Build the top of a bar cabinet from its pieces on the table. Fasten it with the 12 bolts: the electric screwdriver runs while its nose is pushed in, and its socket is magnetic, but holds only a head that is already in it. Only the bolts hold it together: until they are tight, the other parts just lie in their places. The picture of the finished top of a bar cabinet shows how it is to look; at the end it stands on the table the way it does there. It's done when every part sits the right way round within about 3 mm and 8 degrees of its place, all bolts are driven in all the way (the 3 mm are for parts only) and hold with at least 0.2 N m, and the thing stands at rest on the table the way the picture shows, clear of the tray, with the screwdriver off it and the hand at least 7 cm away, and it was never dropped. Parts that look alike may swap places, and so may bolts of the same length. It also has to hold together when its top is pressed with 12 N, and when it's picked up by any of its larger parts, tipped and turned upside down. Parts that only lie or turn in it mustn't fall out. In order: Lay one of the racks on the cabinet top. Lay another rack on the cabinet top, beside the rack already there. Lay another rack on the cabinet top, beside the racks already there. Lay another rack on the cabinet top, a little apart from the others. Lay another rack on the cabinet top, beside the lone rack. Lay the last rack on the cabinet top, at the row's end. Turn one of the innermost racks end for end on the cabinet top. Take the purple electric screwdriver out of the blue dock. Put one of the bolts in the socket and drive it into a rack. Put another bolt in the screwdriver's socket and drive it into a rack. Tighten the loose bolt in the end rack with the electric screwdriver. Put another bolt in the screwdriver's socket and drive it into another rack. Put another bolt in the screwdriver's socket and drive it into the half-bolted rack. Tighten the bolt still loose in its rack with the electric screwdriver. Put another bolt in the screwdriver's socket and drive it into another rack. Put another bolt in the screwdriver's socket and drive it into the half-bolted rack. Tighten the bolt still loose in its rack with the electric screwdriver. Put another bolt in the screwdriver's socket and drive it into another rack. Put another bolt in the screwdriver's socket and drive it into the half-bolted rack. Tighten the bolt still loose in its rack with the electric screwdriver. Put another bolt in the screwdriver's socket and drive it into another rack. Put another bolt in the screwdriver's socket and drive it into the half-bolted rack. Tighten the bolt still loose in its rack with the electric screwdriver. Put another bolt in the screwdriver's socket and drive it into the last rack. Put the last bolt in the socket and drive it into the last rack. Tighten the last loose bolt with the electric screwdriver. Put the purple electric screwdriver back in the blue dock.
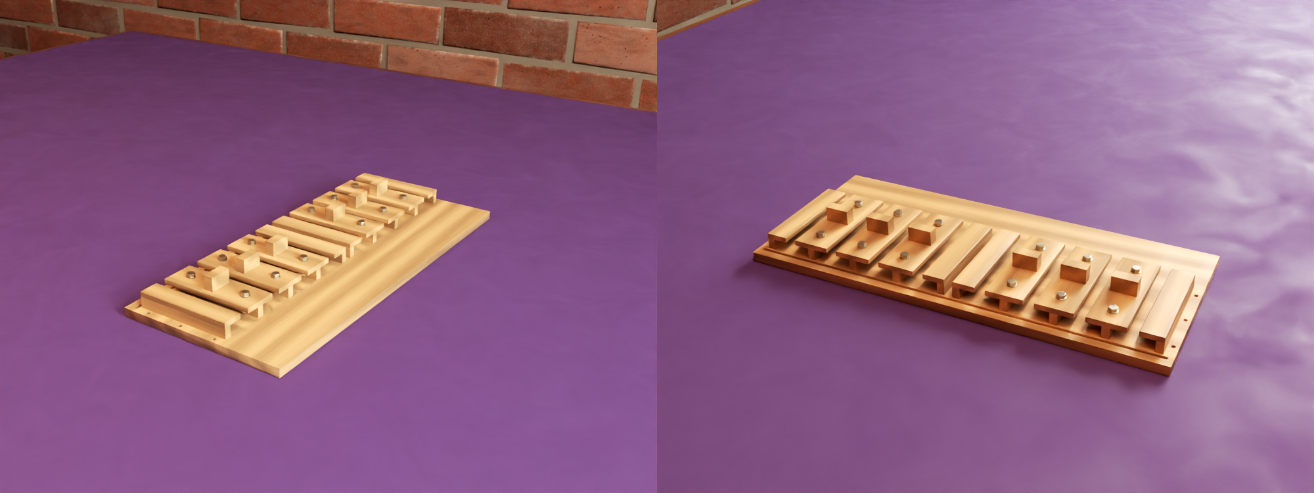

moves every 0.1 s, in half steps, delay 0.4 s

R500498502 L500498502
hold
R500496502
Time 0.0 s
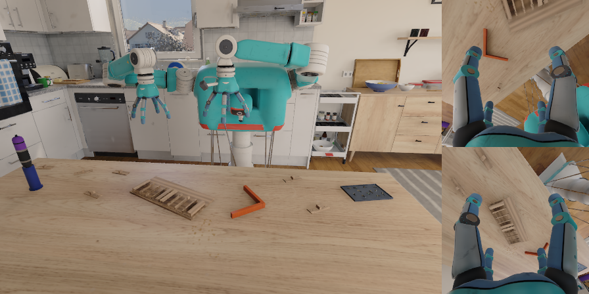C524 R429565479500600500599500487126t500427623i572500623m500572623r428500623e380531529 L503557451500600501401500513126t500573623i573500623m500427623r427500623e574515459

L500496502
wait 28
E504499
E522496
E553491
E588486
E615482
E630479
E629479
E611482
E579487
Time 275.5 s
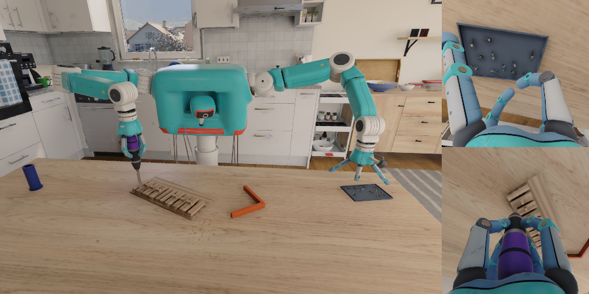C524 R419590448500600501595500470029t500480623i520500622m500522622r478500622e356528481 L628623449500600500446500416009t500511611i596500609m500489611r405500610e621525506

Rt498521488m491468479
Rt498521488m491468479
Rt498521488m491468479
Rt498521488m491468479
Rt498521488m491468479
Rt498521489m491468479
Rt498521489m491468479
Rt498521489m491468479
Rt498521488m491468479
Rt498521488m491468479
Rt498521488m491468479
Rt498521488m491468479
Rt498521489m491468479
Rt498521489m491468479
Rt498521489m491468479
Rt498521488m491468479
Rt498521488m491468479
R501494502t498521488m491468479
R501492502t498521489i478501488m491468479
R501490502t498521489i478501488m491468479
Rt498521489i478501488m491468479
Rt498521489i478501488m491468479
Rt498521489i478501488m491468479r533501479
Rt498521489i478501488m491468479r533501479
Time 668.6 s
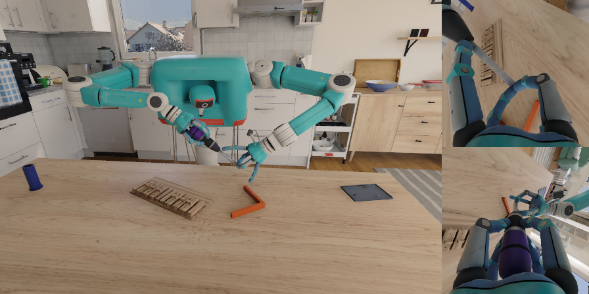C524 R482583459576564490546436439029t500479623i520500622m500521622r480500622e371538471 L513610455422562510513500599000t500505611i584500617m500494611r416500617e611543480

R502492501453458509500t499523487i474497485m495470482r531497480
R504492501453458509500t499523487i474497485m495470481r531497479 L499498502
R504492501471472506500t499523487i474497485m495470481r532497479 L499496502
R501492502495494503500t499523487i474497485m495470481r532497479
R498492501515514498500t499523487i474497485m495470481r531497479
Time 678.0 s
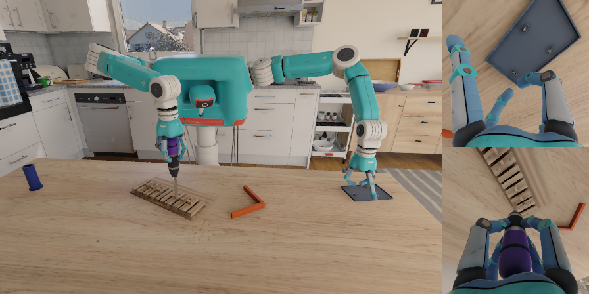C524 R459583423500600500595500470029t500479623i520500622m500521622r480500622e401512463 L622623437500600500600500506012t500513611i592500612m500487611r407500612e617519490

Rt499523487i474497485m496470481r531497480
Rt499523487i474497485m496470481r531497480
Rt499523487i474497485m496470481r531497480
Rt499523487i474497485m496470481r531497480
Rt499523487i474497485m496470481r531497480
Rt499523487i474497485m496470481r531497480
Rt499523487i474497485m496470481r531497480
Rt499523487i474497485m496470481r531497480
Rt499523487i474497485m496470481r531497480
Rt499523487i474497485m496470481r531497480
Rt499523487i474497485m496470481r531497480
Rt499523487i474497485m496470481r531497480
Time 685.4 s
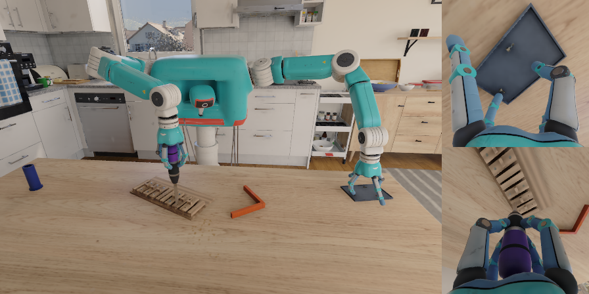C524 R459589423500600500595500470029t500479623i520500622m500521622r480500622e401515462 L631629438510599501599490508073t500543623i592500612m500457623r407500612e616523487

Rt499523487i474497485m496469480r531497480 L506480502
Rt499523487i474497485m496469480r531497480 L501480502
Ri474497484m496469480r531497480 L499486502
Ri474497484m496469480r531497480
Rt499523487i474497485m496469480r531497480
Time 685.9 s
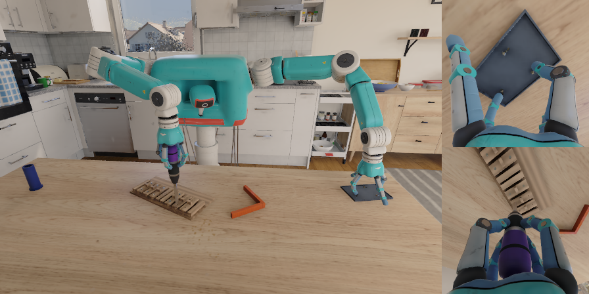C524 R459589423500600500595500470029t500479623i520500622m500521622r480500622e401515462 L633628438510599501599490508073t500543623i592500612m500457623r407500612e616523487

Rt499523487i474497485m496469480r531497480
Rt499523487i474497485m496469480r531497480
Rt499523487i474497485m496469480r531497480
Ri474497484m496469480r531497480 Lt500496496m500504496
R501496502i474497484m496469480r531497480 L498494501t500491492m500512488
Rt499523487i474497485m496469480r531497480 L496494501499500502500t500488489m500512489
R499500502t499523487i474497485m496469480r531497480 L494492500t500489491m500511492
R499502502t499523487i474497485m496469480r531497480 L494492500499502504500t500492495m500511497
R499504502t499523487i474497485m496469480r531497480 L490492499499502504500t500495498m500511499
R499506502t499523487i474497485m496469480r531497480 L489492501501502504500m500513499
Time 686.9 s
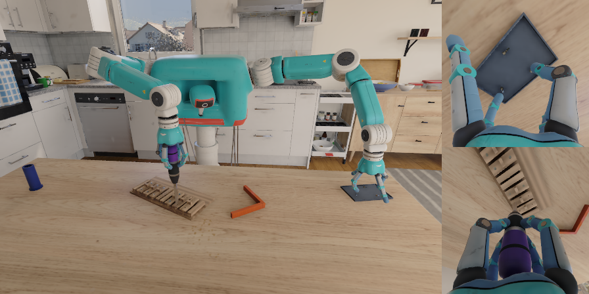C524 R459589423500600500595500470029t500479623i520500622m500521622r480500622e401515462 L633626438510599501599490508064t500539620i592500612m500462620r407500612e616522489

R499506502t499523487i474497485m496469480r531497480 L487492500501502504500t500497499m500511499
Rt499523487i474497485m496469480r531497480 L489492501499500504500t500495500m500506500
Rt499523487i474497485m496469480r531497480 L490492499499500504500t500491500m500505500
Rt499523487i474497485m496469480r531497480 L490490499501502504500t500497500m500501500
Rt499523487i474497485m496469480r531497480 L488492499501502504500t500498498i503500497m500505497r498500498
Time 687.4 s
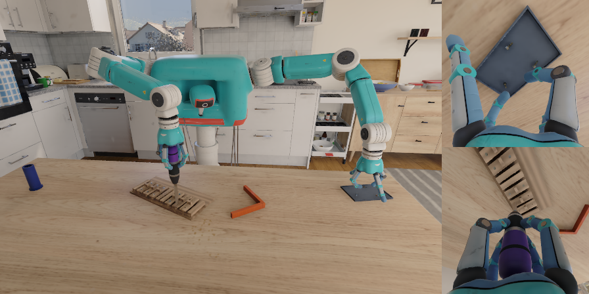C524 R459590423500600499595500470029t500479623i520500622m500521622r480500622e402516462 L631625438507600500600493507034t500526612i592500612m500479612r407500612e616521489

Rt499523487i474497485m496469480r531497480 L488492499498502506500t500496497i500500499m500509495r501500500
Rt499523487i474497485m496469480r531497480 L490492499t500495497i497500502m500510495r503500503
Rt499523487i474497485m496469480r531497480 L492492500499500504500i496500503m500507496r504500503
Rt499523487i474497485m496469480r531497480 L492492500t500497499i497500502m500503498r504500503
Rt499523487i474497485m496469480r531497480 L494494500501502502500t500497500i498500501
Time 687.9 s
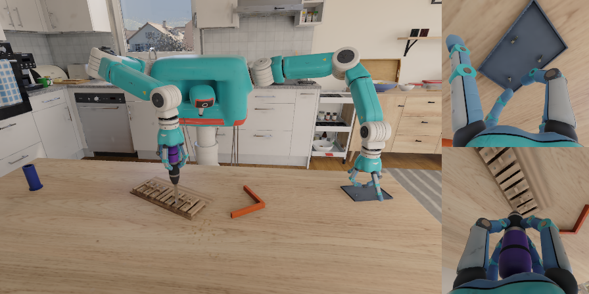C524 R459590423500600499595500470029t500479623i520500622m500521622r480500622e402516462 L628624438503600500600497506021t500520611i592500612m500486611r407500612e617521490

Rt499523487i474497485m496469480r531497480 L498496501r504500503
Rt499523487i474497485m496469480r531497480 L499498502500500500500i501500499m500500501r502500501
Rt499523487i474497485m496469480r531497480 Lt500500503i511500492m500492505r493500494
Rt499523487i474497485m496469480r531497480 Lt500500503i513500490
Rt499523487i474497485m496469480r531497480 Li511500492r490500492
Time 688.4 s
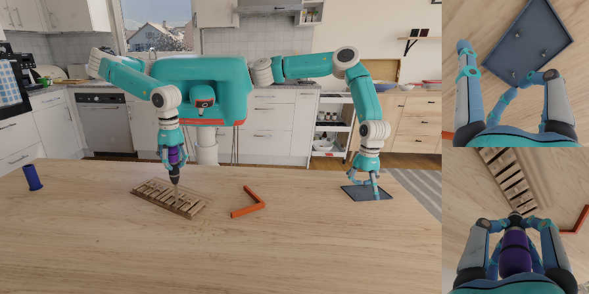C524 R459590423500600499595500470029t500479623i520500622m500521622r480500622e402516462 L625623437500600499600500504006t500515608i584500618m500495606r413500616e617520490

Rt499523487i474497485m496469480r531497480 Li506500495
Rt499523487i474497485m496469480r531497480 Li504500496
Rt499523487i474497485m496469480r531497480 Lr496500496
Rt499523487i474497485m496469480r531497480 Li506500495
Rt499523487i474497485m496469480r531497480
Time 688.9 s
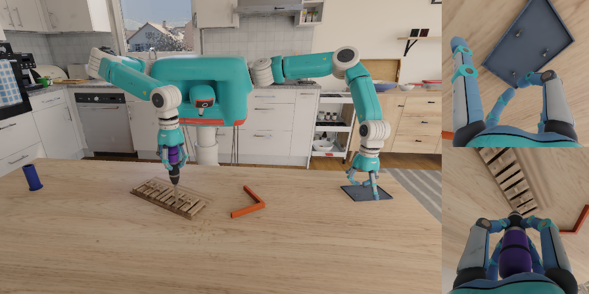C524 R459590423500600499595500470029t500479623i520500622m500521622r480500622e402516462 L625623437500600500600500504011t500513611i590500614m500489610r411500615e617520490

Rt499523487i474497485m496469480r531497480
Rt499523487i474497485m496469480r531497480 Li502500498
Rt499523487i474497485m496469480r531497480
Rt499523487i474497485m496469480r531497480
Rt499523487i474497485m496469480r531497480 Li502500498
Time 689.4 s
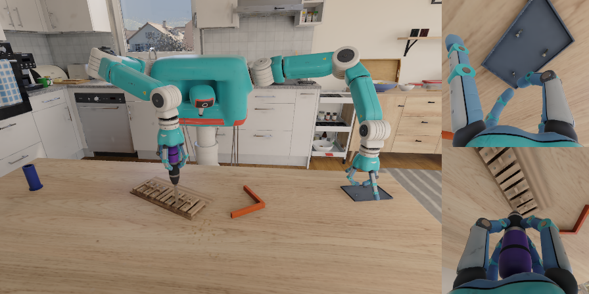C524 R459590423500600499595500470029t500479623i520500622m500521622r480500622e402516462 L625623437500600500600500504013t500513611i594500611m500487611r410500614e617520490

Rt499523487i474497485m496469480r531497480
Rt499523487i474497485m496469480r531497480
Rt499523487i474497485m496469480r531497480
Rt499523487i474497485m496469480r531497480
Rt499523487i474497485m496469480r531497480
Rt499523487i474497485m496469480r531497480
Rt499523487i474497485m496469480r531497480
Rt499523487i474497485m496469480r531497480
Rt499523487i474497485m496469480r531497480
Rt499523487i474497485m496469480r531497480
Rt499523487i474497485m496469480r531497480
Rt499523487i474497485m496469480r531497480
R499504502t499523487i474497485m496469480r531497480 L500498500500506500500
Rt499523487i474497485m496469480r531497480 L500502500500516500500
Rt499523487i474497485m496469480r531497480 L498508499500532500500
Rt499523487i474497485m496469480r531497481 L496512499500546500500
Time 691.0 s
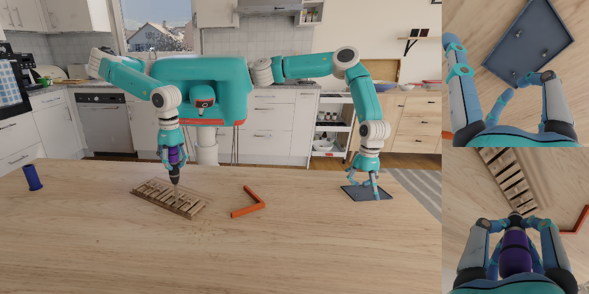C524 R459590423500600499595500470029t500479623i520500622m500521622r480500622e402516462 L625623437500600500600500504013t500513611i595500610m500487611r410500614e617520490

Rt499523487i474497485m496469480r531497481 L495516496500556500500
Rt499523487i474497485m496469480r531497480 L497518497500558500500
Rt499523487i474497485m496469480r531497480 L498522499500542500500
Rt499523487i474497485m496469480r531497480 L498528499500526500500
Rt499523487i474497485m496469480r531497481 L498524499
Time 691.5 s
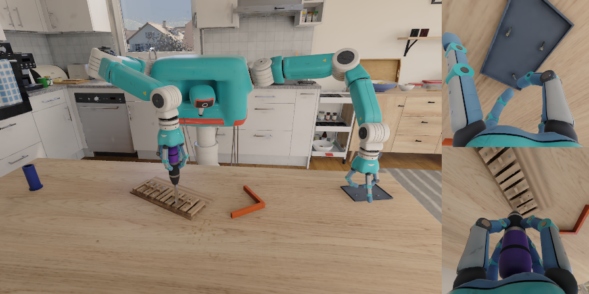C524 R459590423500600499595500470029t500479623i520500622m500521622r480500622e402516462 L625626437500600500597500477013t500513611i595500610m500487611r410500614e617522490

Rt499523487i474497485m496469480r531497481 L500516500
Rt499523487i474497485m496469480r531497481 L502510501
Rt499523487i474497485m496469480r531497480 L499508502
Rt499523487i474497485m496469480r531497481 L499506502
Rt499523487i474497485m496469480r531497481 L500504500
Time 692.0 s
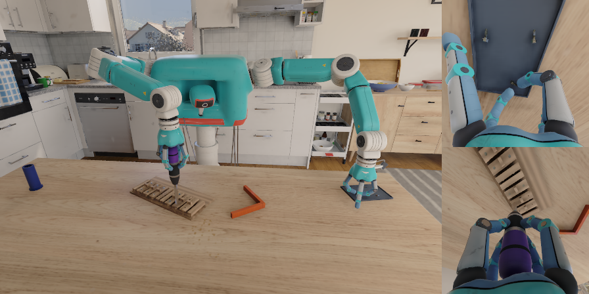C524 R459590423500600499595500470029t500479623i520500622m500521622r480500622e402516462 L624633436500600500587500451013t500513611i595500610m500487611r410500614e616527487

Rt499523487i474497485m496469480r531497481
Rt499523487i474497485m496469480r531497481
Rt499523487i474497485m496469480r531497481 L500502500500502500500
Rt499523487i474497485m496469480r531497481 Lm500500501
Rt499523487i474497485m496469480r531497481
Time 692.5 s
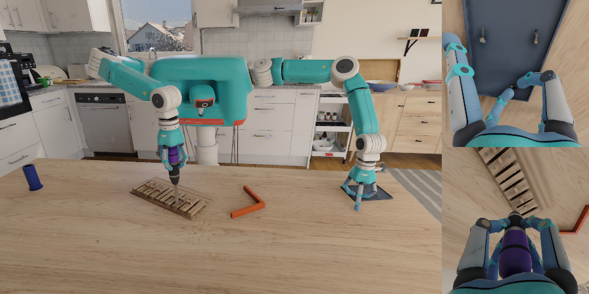C524 R459590423500600499595499470029t500479623i520500622m500521622r480500622e402516462 L624635436500600500588500452013t500513611i595500610m500487611r410500614e615528486

Rt499523487i474497485m496469480r531497481
Rt499523487i474497485m496469480r531497481
Rt499523487i474497485m496469480r531497481 Lt500501501
Rt499523487i474497485m496469480r531497481
Rt499523487i474497485m496469480r531497481
Rt499523487i474497485m496469480r531497481
Rt499523487i474497485m496469480r531497481 Lm500499501
Rt499523487i474497485m496469480r531497481
Rt499523487i474497485m496469480r531497481
Rt499523487i474497485m496469480r531497481
Rt499523487i474497485m496469480r531497481 Lm500499502
Rt499523487i474497485m496469480r531497481
Rt499523487i474497485m496469480r531497481
Rt499523487i474497485m496469480r531497481
Rt499523487i474497485m496469480r531497481 Lt500501501
Rt499523487i474497485m496469480r531497481
Rt499523487i474497485m496469480r531497481
Rt499523487i474497485m496469480r531497481
Rt499523487i474497485m496469480r531497481
Rt499523487i474497485m496469480r531497481
Rt499523487i474497485m496469480r531497481 Lt500502501
Rt499523487i474497485m496469480r531497481
Rt499523487i474497485m496469480r531497481
Rt499523487i474497485m496469480r531497481
R499500502500498500500t499523487i474497485m496469480r531497481 Lt500501501
R497498503501494498500t499523487i474497485m496469480r531497481 Lt500496501i501500499m500504501r494500495
R493496504497492495500t499523487i474497485m496469480r531497481 Lt500495500m500505500
R485498508492492491500t499523487i474497485m496469480r530497481 L501504502t500495500
R474498517488496484500t499523487i474497485m496469480r531497481 L501504502t500495500m500505500
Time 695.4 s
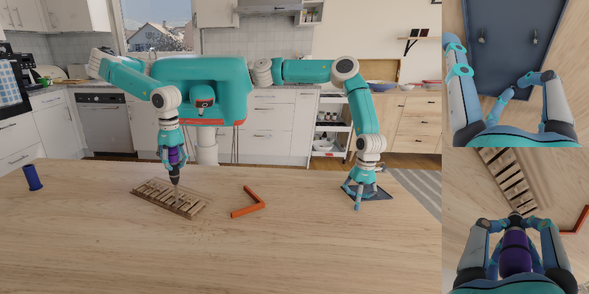C524 R459590423500600499595499470029t500479623i520500622m500521622r480500622e402516462 L624634436500600500587500451013t500514611i595500610m500487611r410500614e615528486

R466500523486498477500t499523487i474497485m496469480r531497481 Lt500496500m500504500
R461504526483500472500t499523487i474497485m496469480r531497481 Lt500496501m500504501
R463506527483500472500t499523487i474497485m496469480r531497481 Lt500501500m500501500
R463508527483500472500t499523487i474497485m496469480r531497480 Lt500499499i501500499m500503498r501500501
R464512525483500472500t499523487i474497485m496469480r531497480e420512539 Lt500498497i499500501m500504496r503500502
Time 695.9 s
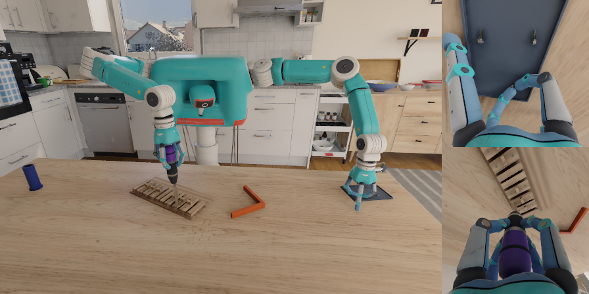C524 R456590425507600494596491475029t500479623i520500622m500521622r480500622e393515464 L624635436500600500587500451002t500508610i594500610m500493610r404500609e615528486

R464514523483500472500t499523487i474497485m496469480r531497481 Lt500497498i497500502m500504497r504500504
R469514522485500475500t499523487i474497485m496469480r530497481 Lt500497499i497500502r504500503
R476512518487500480500t499523487i474497485m496469480r530497481 Lt500497499i497500502m500505498r505500504
R484508512491500487500t499523487i474497485m496469480r531497481 Lt500496498i495500504m500506497r505500504
Rt499523487i474497485m496469480r531497481 L499496502i494500504m500507496r505500504
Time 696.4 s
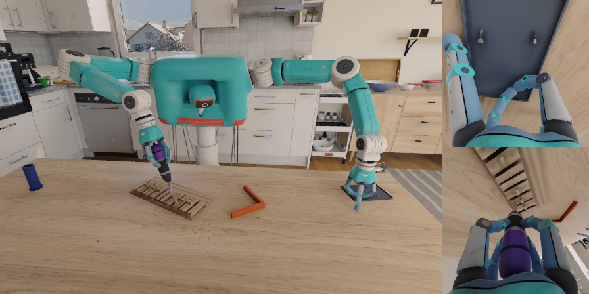C524 R446592431533592479591463479029t500479623i520500622m500521622r480500622e369517473 L624635436500600500587500451000t500506610i594500611m500494610r405500610e615528485

Rt499523487i474497485m496469480r531497481 L499492502t500495497m500507495r506500504
R502496501t499523487i474497485m496469480r530497481 L501488502i494500504
Rt499523487i474497485m496469480r530497480 L502484501i494500504r505500503
Rt499523487i474497485m496469480r530497480 L500484500i494500503r505500503
Rt499523487i474497485m496469480r530497481 L500488500i494500503r505500503
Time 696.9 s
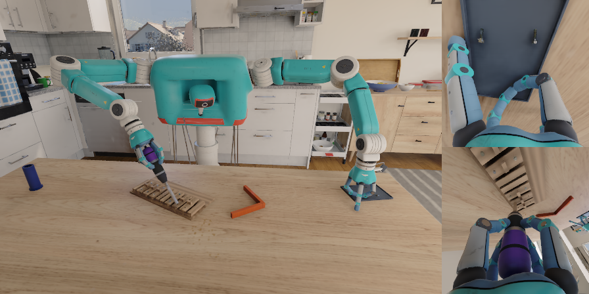C524 R441596434546583470584448483029t500479623i520500622m500521622r480500622e357522480 L624635436500600500587500451000t500506610i590500614m500495610r410500614e615528485

Rt499523487i474497485m496469480r530497481 Li494500503r505500503
Rt499523487i474497485m496469480r530497481 Li494500503
Rt499523487i474497485m496469480r530497481
Rt499523487i474497485m496469480r530497481 Li495500503
Rt499523487i474497485m496469480r530497481
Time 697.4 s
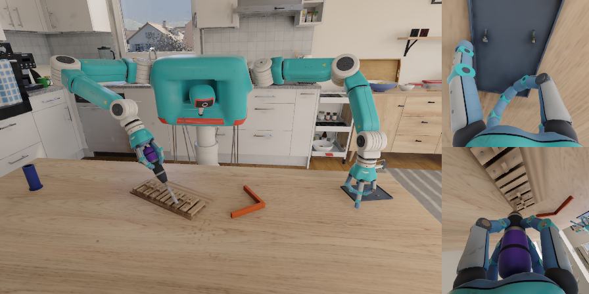C524 R441596434546584470584448483029t500479623i520500622m500521622r480500622e357522480 L624632437500600500587500451000t500505610i583500618m500495610r418500619e616526487

Rt499523487i474497485m496469480r530497481 Li495500502
Rt499523487i474497485m496469480r530497481
Rt499523487i474497485m496469480r530497481 Li496500502
Rt499523487i474497485m496469480r530497481
Rt499523487i474497485m496469480r530497481 Lm500508494
Rt499523487i474497485m496469480r530497481 Li496500502
Rt499523487i474497485m496469480r530497481
Rt499523487i474497485m496469480r530497481
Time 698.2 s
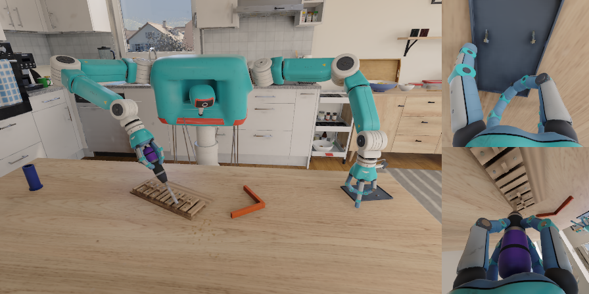C524 R441596434546584470584448483029t500479623i520500622m500521622r480500622e357522480 L624632437500600500587500451000t500505610i579500620m500495610r421500621e616526487

Rt499523487i474497485m496469480r530497481 Lt500497497m500506495
Rt499523487i474497485m496469480r530497481 L500498500498500501500t500497498m500505496
Rt499523487i474497485m496469480r530497481 Li497500501
Rt499523487i474497485m496469480r530497481 Lt500498499i498500501m500504497r499500499
Rt499523487i474497485m496469480r530497481 Li499500500
Rt499523487i474497485m496469480r530497481 Li501500500r498500499
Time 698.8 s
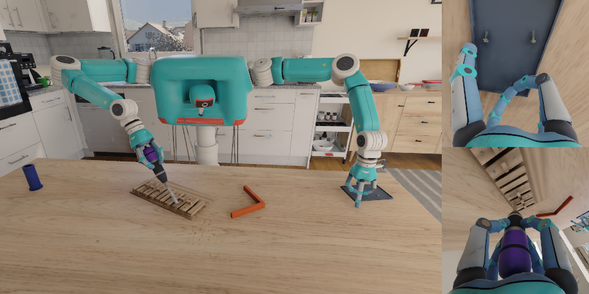C524 R441596434546584470584448483029t500479623i520500622m500521622r480500622e357522480 L624632437500600500587500451000t500505610i579500620m500495610r421500621e616526487

Rt499523487i474497485m496469480r530497481 Lr498500499
Rt499523487i474497485m496469480r530497481 Li502500499m500503498r498500499
Ri474497485m496469479r530497480 L501498502r498500499
Ri474497485m496469479r530497480 L501496502
R499494502t499523487i474497485m496469480r530497481 L501490502i502500499r498500499
R497488503t499523487i474497485m496469480r530497481 L500480500t500499499r499500499
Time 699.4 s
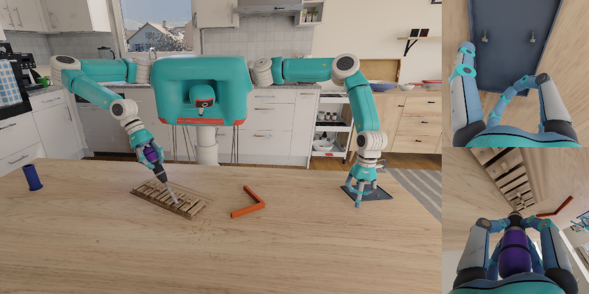C524 R441596434546584470584448483029t500479623i520500622m500521622r480500622e357522480 L624632436500600500587500451000t500505610i581500619m500495610r419500620e616526487

R494482505i474497485m496469480r530497480 L498468499r499500499
R491478508i474497485m496469480r530497480 L493462502499506502500
R489476509i474497485m496469480r530497480 L484466506501520504500
R491478508i474497485m496469480r530497480 L471472506500534508500
R494482505i474497485m496469480r530497480 L458480507499548510500
